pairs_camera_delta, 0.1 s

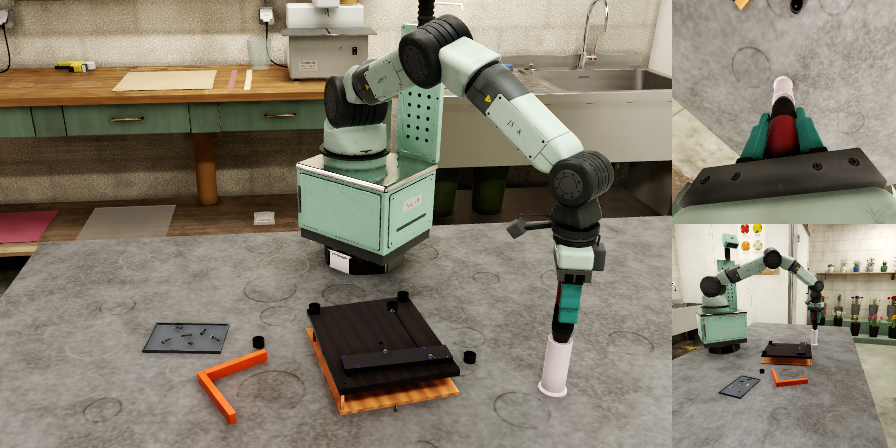R 375 137 1051, 5 92 39, 23 -39 89, 34. Camera 712, 0 -92 -40

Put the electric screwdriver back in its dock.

position x=-1 y=+0 z=+0 rotation rx=+0.0 ry=-0.1 rz=+0.3 grip=-34
